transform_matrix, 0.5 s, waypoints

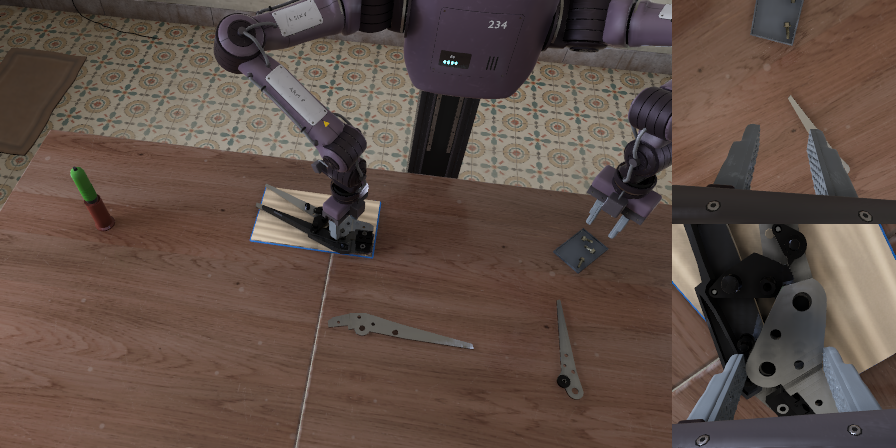R 361 -232 57, -1 0 -100, -86 52 1, 62. L 424 292 255, 0 0 -100, 59 81 0, 38. Base. Camera 1149 -153 1170, -58 -7 -81, -14 99 1
right matrix: -0.518 -0.856 -0.010 0.361 -0.856 0.518 -0.002 -0.232 0.007 0.008 -1.000 0.057; gripper: 0.062
left matrix: -0.809 0.588 0.004 0.424 0.588 0.809 0.000 0.292 -0.003 0.002 -1.000 0.255; gripper: 0.038
base: 0.000 0.000 0.000

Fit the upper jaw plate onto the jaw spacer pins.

right matrix: -0.518 -0.855 -0.010 0.363 -0.856 0.518 -0.002 -0.229 0.007 0.008 -1.000 0.054; gripper: 0.052
left matrix: -0.809 0.588 0.004 0.424 0.588 0.809 -0.002 0.292 -0.004 0.001 -1.000 0.255
